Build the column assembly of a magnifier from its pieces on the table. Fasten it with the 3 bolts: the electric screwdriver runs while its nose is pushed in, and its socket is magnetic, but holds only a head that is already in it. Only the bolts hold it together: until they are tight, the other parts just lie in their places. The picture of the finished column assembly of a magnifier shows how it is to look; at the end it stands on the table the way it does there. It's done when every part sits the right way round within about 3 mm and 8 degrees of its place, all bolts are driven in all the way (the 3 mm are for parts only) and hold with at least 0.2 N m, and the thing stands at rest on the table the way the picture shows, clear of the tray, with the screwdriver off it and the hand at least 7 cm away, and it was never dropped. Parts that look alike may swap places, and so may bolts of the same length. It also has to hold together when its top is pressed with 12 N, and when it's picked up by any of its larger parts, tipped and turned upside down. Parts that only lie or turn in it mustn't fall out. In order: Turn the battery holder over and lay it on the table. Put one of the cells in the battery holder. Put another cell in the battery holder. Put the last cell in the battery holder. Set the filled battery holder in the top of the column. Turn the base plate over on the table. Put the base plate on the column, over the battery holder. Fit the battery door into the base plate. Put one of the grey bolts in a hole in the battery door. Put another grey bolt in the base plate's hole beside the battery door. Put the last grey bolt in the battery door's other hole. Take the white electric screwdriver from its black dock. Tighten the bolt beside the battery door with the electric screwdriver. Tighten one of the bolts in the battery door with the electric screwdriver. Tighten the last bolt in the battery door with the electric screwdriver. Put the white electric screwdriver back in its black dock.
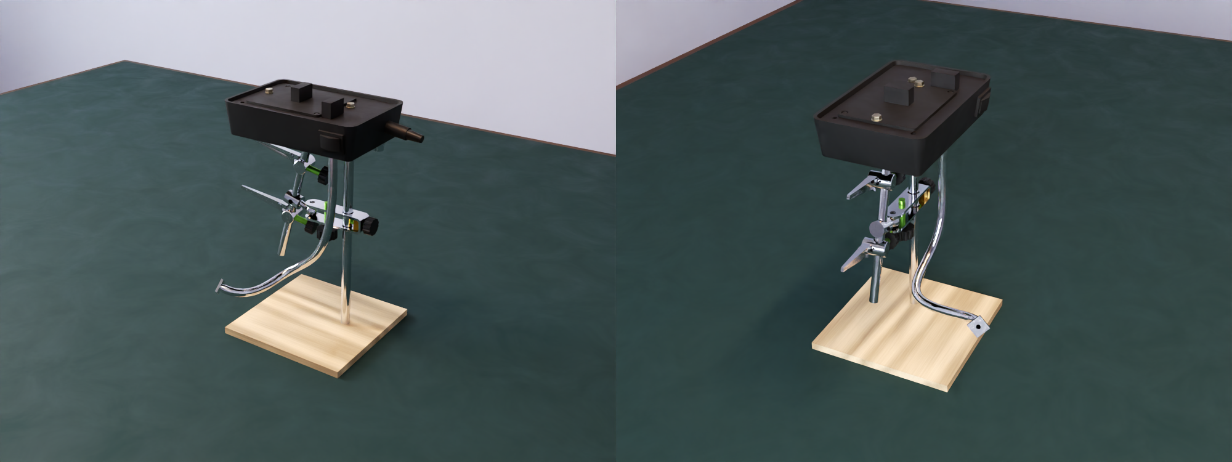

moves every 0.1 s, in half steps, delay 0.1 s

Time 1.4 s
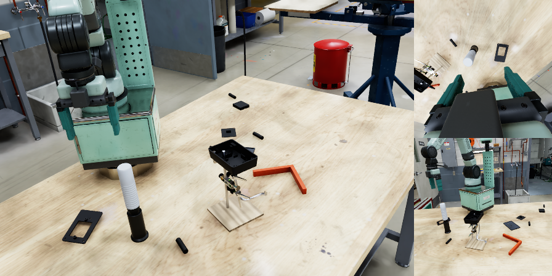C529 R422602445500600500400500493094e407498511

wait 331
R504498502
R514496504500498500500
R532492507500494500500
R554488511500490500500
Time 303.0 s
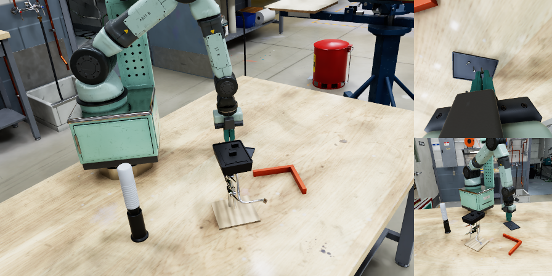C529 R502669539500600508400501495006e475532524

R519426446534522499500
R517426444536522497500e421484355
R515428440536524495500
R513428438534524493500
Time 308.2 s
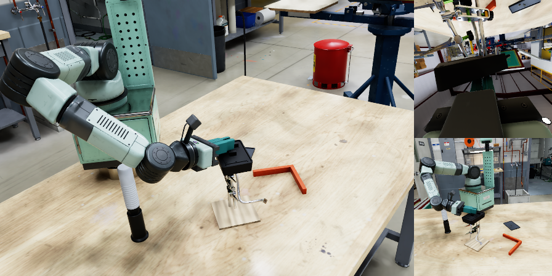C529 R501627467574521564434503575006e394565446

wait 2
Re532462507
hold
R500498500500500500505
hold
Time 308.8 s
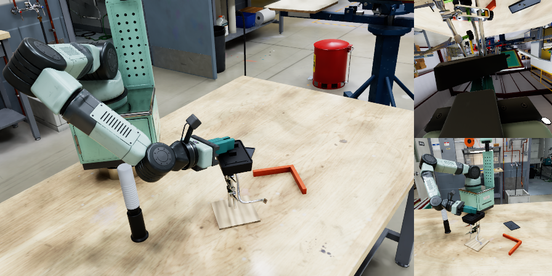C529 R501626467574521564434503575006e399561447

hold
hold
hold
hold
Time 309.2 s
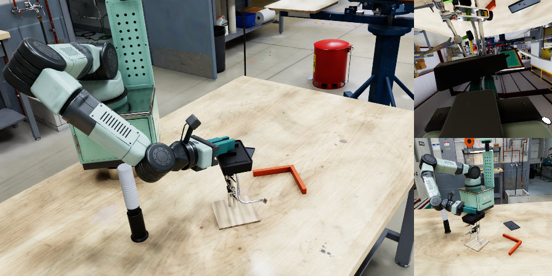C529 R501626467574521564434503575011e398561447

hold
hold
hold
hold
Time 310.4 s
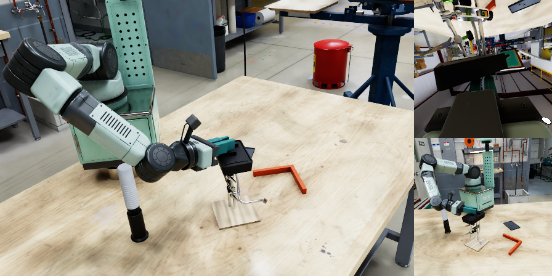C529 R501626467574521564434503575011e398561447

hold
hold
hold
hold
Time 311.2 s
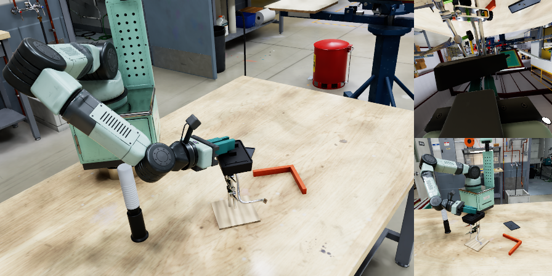C529 R501626467574521564434503575011e398561447

hold
hold
hold
hold
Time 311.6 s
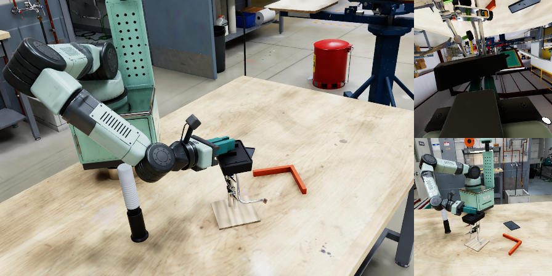C529 R501626467574521564434503575011e398561447

hold
hold
hold
hold
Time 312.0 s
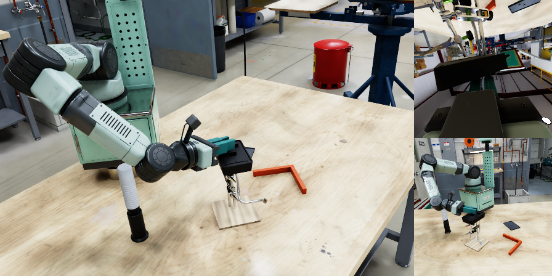C529 R501626467574521564434503575011e398561447

hold
hold
hold
hold
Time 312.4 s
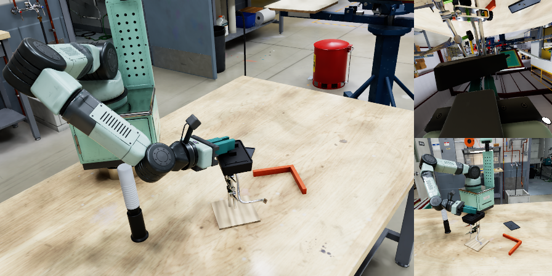C529 R501626467574521564434503575011e398561447

hold
hold
hold
hold
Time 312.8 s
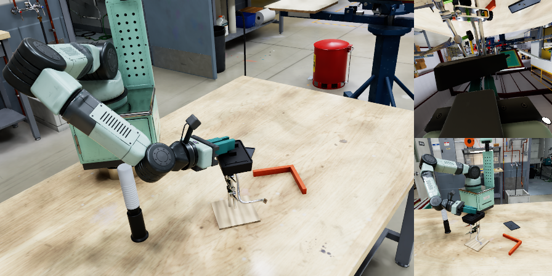C529 R501626467574521564434503575011e398561447

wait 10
R500496500
R500488500
R500478500
R500470502498500500500
R500466510496498502500
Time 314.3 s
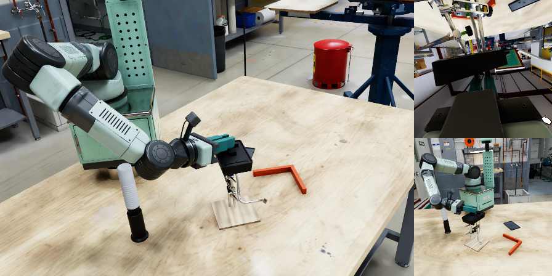C529 R501623467574521564434503575011e398557449

R502468522494494506505
R505480540488486514500
R505492560480480520512
R503504574474476524500
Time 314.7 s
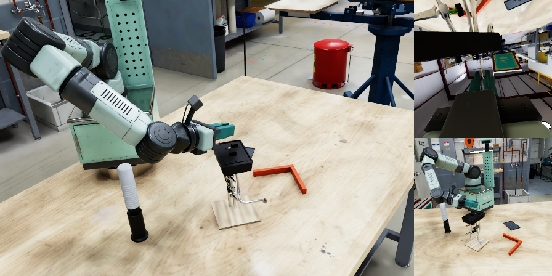C529 R501618473567531567429503570021e404545454

R504514586468472527506
R504528586466472525500
R504538588466472525506
R503546582466474523500
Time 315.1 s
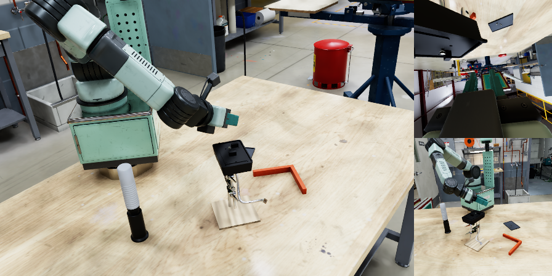C529 R502622491545558568416503554035e420531465

R503552584462472521503
R503558578462472517500
R505560576462474515500
R507560576462474515500
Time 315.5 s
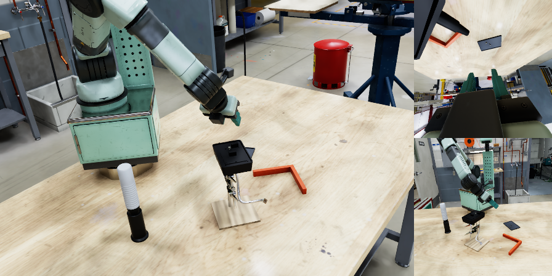C529 R503634509522580556406502534038e440524479

R505560570464476511500
R507564574462474509500
R507564570462476507500
R507564568464476507500
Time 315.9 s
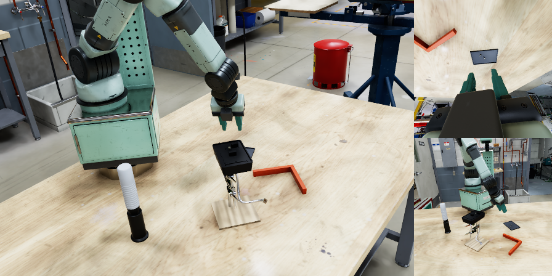C529 R504647525507594535401501515038e460524501

R507566568464476505500
R509566564466478501500
R509564558470480501500
R507558542476486500500
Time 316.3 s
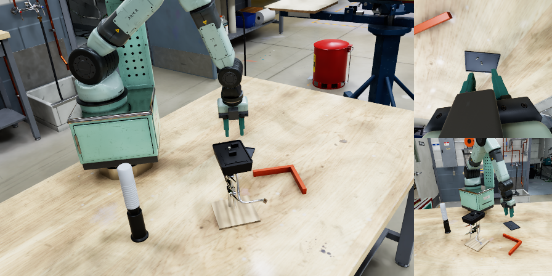C529 R506662539500599511400501498038e474530530

R503552530484490498500
R500542516492494498500
R500530506
R502520502
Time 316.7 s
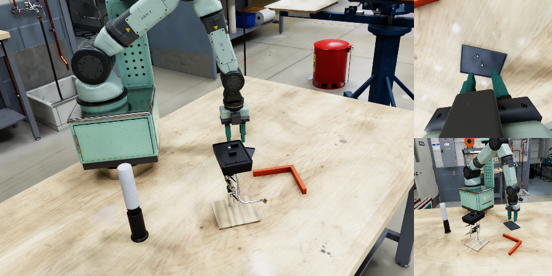C529 R507672544500600500400500491038e479537542

R502510500
R500504500
hold
hold
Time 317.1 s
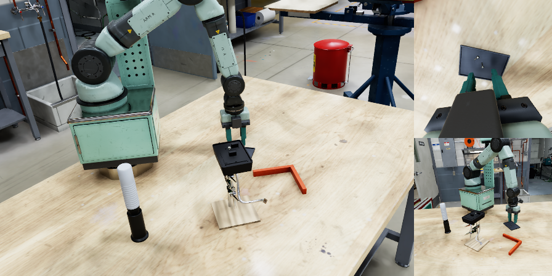C529 R507674544500600500400501491038e480538542

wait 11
R500502500500500500494
hold
R500504500500498500500
R500508500500498500494
R500510498
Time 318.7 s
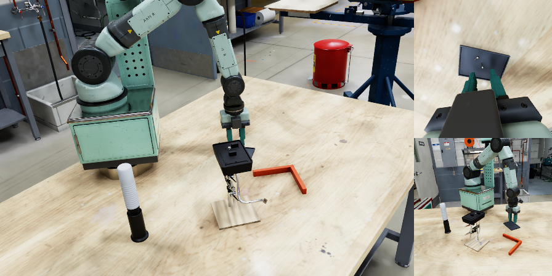C529 R507675544500600500400500491027e481539541

R500510498500498500494
R500510498
R498512500500498500494
R498514500
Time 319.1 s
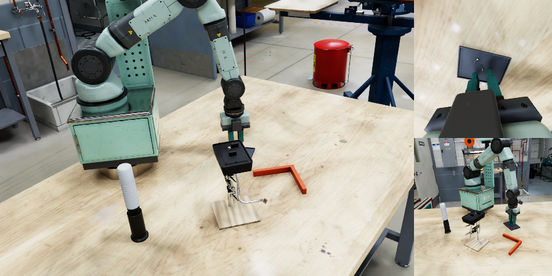C529 R507677544500600500401500489016e482541541

R498514500
R500512500
R500508500
R500504500
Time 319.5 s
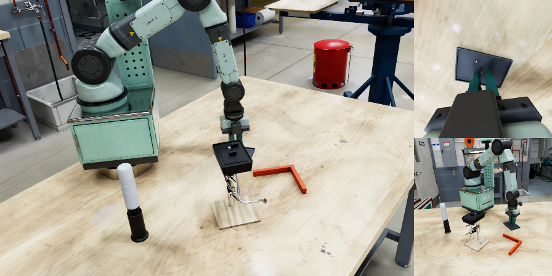C529 R507680544500600500401500489015e483543541

R500502500500500500503
R500502500500500500495
hold
R498502500500500500495
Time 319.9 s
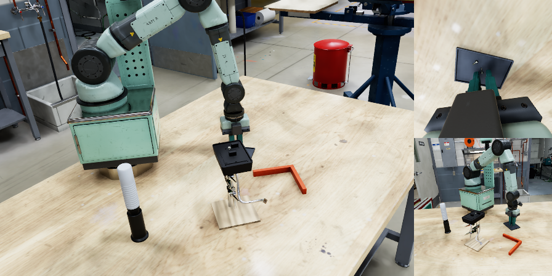C529 R506680544500600500401500489011e483543541

R500502500500500500497
hold
R500502500500500500497
hold
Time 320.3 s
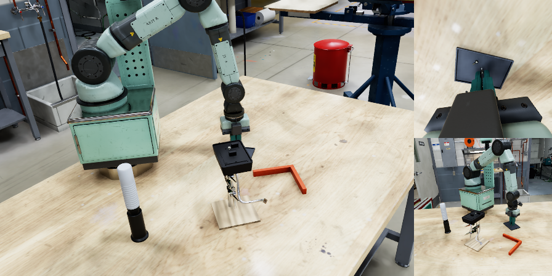C529 R507680544500600500401500489007e483543542

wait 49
R500498500
R500492500
R500480498
R500470496502504500500
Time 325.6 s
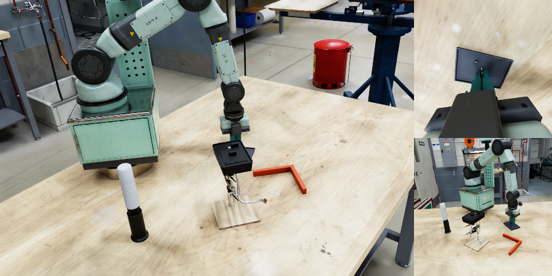C529 R506679544500600500401500489006e482542541

R498458488508510500500
R494450478514518500500
R491442462522526500500
R491434452528534500500
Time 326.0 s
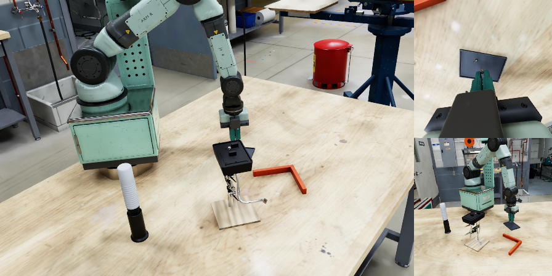C529 R506670540501600507400501499006e476533527

R491432444532540497500
R491434442534542495500e417474347
R491438442534540491500
R491436438534542489500
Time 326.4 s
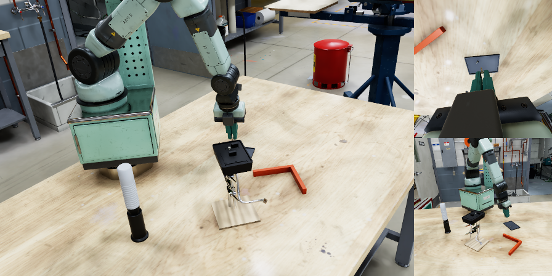C529 R504655529509595529404501528006e460526496

R493438440532542487500
R497436436530542483500
R497438438528540482500
R497440438528540480500
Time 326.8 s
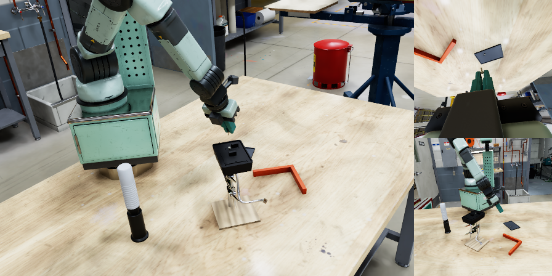C529 R502641515531585543418501557006e435526475

R499442438526540478500
R499444436526540478500
R497448434524542474500
R497454432520542472500
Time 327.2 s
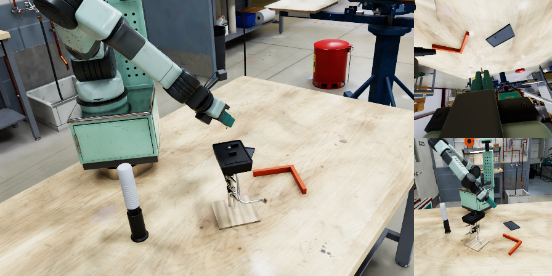C529 R502628501557569545438500579006e407534460

R497458430518542472500
R495462430515540470500
R495468428513540468500
R493476428509542468500
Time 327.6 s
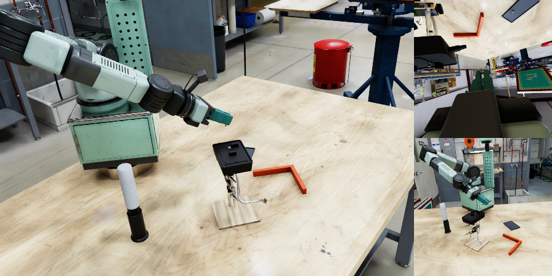C529 R501619486582548530466500594006e379556452

R493490430507540470500
R493504432505538470500
R493518446504530476500
R493528462502522482500
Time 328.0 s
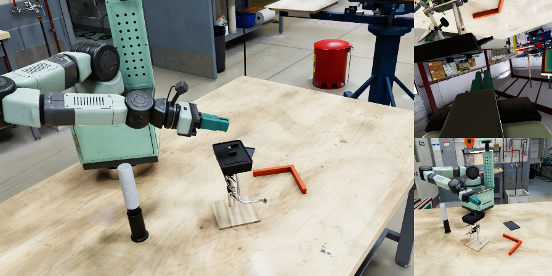C529 R499618471596527506494499600006e363592453

R498530478500512490500
R500528492500504496500
R500520498
R500512500500502500500
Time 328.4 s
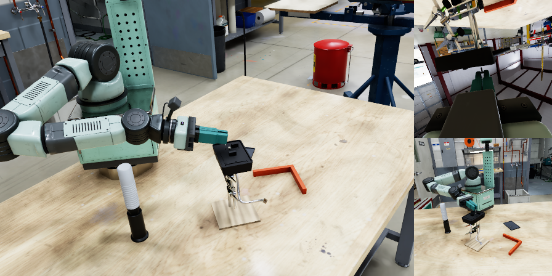C529 R499624468598521499501499600006e361605456

R500506500
hold
hold
hold
hold
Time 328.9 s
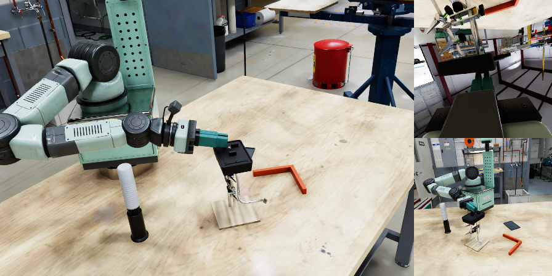C529 R499625468598521498502499600006e361606456

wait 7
R500502500
hold
hold
hold
R500502500
hold
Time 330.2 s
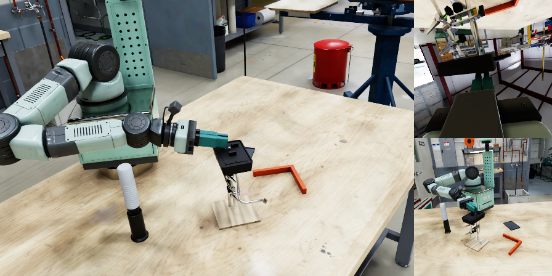C529 R499626468598521498502499600006e361606456

R500502500
hold
R500502500
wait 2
R500502500
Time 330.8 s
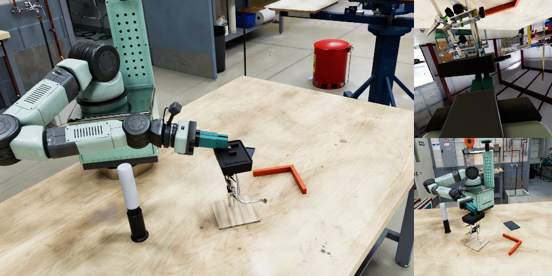C529 R499626467598521498502499600006e361607456

hold
hold
hold
R500502500
